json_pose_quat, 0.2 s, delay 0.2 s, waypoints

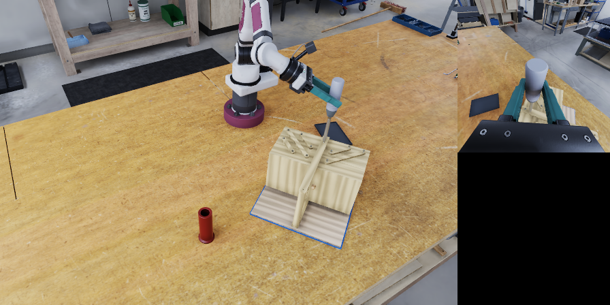R 439 20 332, 57 67 -48, 76 -65 -1, 33. Camera 1007 -669 880, -64 38 -67, 50 86 1
{"arm": {"position": [0.439, 0.020, 0.332], "rotation": [0.219, -0.783, -0.355, -0.461], "gripper": 0.033}}

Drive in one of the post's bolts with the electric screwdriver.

{"arm": {"position": [0.439, 0.020, 0.328], "rotation": [0.212, -0.786, -0.357, -0.457], "gripper": 0.000}}
